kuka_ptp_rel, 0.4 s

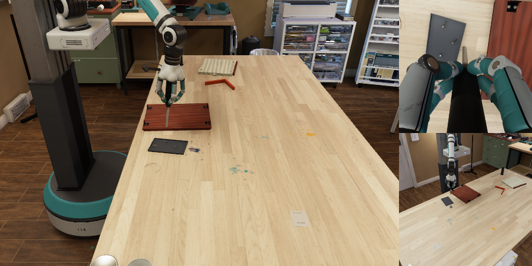R joints 37 51 79 -6 56 -76, 533 -383 950, -14 0 -99, 73 68 -11, 26, tips 0 -19 146, 18 -7 145, 14 16 146, -13 19 146, -20 -6 146. Torso joints 775. Base. Camera 683 -1569 1505, -2 86 -52, 100 2 0

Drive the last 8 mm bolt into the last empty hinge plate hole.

PTP_REL {A1 1.70, A2 1.54, A3 -3.11, A4 2.16, A5 -0.73, A6 -31.77}
GRIP(11.6)
